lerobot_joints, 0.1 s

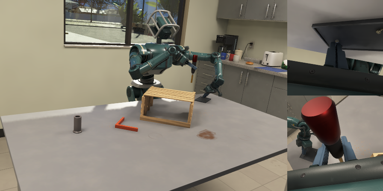R joints 70 32 -51 120 -119 68 27, 478 8 300, 54 68 -49, 78 -62 0, 29. L joints 96 47 -124 90 -62 91 34, 357 290 22, -62 1 -79, -1 -100 -1, 2. Torso joints 307. Base. Camera 1801 -1319 589, -79 54 -28, 54 84 8
{"right_j1.pos": 70.0, "right_j2.pos": 32.3, "right_j3.pos": -50.8, "right_j4.pos": 120.2, "right_j5.pos": -119.4, "right_j6.pos": 68.1, "right_j7.pos": 27.0, "right_grip.pos": 26, "left_j1.pos": 95.9, "left_j2.pos": 46.6, "left_j3.pos": -124.3, "left_j4.pos": 89.9, "left_j5.pos": -61.7, "left_j6.pos": 90.9, "left_j7.pos": 34.4, "left_grip.pos": 2, "t1.pos": 307.2, "forward.pos": 0.0, "left.pos": 0.0, "turn_left.pos": 0.0}

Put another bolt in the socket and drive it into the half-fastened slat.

{"right_j1.pos": 70.0, "right_j2.pos": 32.3, "right_j3.pos": -50.7, "right_j4.pos": 120.3, "right_j5.pos": -119.4, "right_j6.pos": 68.1, "right_j7.pos": 27.1, "right_grip.pos": 0, "left_j1.pos": 95.7, "left_j2.pos": 46.6, "left_j3.pos": -124.4, "left_j4.pos": 90.0, "left_j5.pos": -61.8, "left_j6.pos": 90.6, "left_j7.pos": 34.5, "left_grip.pos": 0, "t1.pos": 307.3, "forward.pos": 0.0, "left.pos": -0.1, "turn_left.pos": 0.0}
